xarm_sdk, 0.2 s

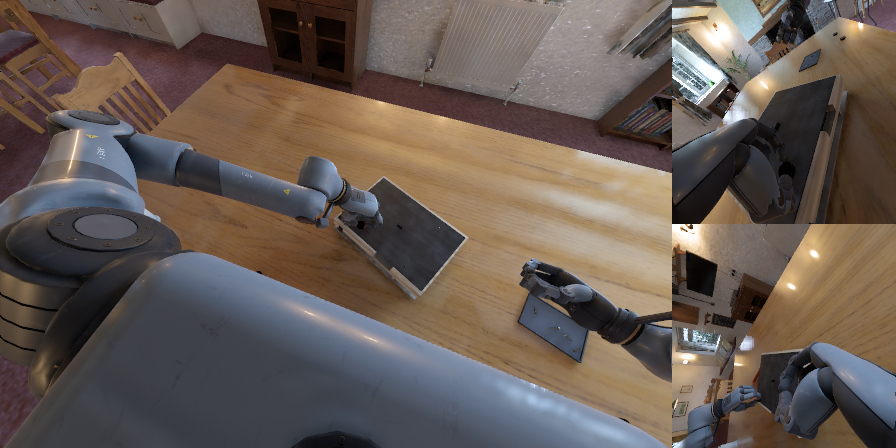R 363 -289 193, -8 100 5, 81 9 -58, 0, tips 17 39 108, 24 50 109, 6 44 72, -13 41 64. L 415 63 81, 2 -3 -100, -41 91 -3, 8, tips 17 -28 108, 25 -62 109, 6 -44 71, -13 -41 63. Base. Head 21 62. Camera 110 23 648, 44 17 -88, 36 -93 0
right.set_servo_cartesian([363.2, -288.8, 192.9, -85.4, -54.2, 1.0])
right.set_gripper_position(0)
right.move_thumb(17.5, 39.4, 107.7)
right.move_index(24.2, 50.4, 109.0)
right.move_middle(5.6, 43.7, 72.2)
right.move_ring(-13.2, 40.8, 64.2)
left.set_servo_cartesian([415.0, 63.0, 81.4, -178.0, 0.1, -155.7])
left.set_gripper_position(75)
left.move_thumb(17.5, -28.1, 107.8)
left.move_index(25.3, -61.8, 109.3)
left.move_middle(5.6, -44.2, 71.4)
left.move_ring(-13.2, -40.7, 63.3)
base.move(0.0, 0.0, 0.0)
head.move(21.0, 62.2)

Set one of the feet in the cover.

right.set_servo_cartesian([363.1, -288.6, 192.8, -85.4, -54.2, 1.0])
right.set_gripper_position(2)
right.move_thumb(17.8, 40.7, 107.4)
right.move_index(24.3, 49.3, 108.0)
right.move_middle(5.6, 43.7, 71.6)
right.move_ring(-13.2, 40.8, 64.3)
left.set_servo_cartesian([414.0, 63.6, 70.9, -177.9, 0.2, -155.6])
left.set_gripper_position(51)
left.move_thumb(17.9, -29.2, 107.5)
left.move_index(25.3, -59.7, 108.9)
left.move_middle(5.6, -43.2, 72.4)
left.move_ring(-13.2, -40.8, 64.3)
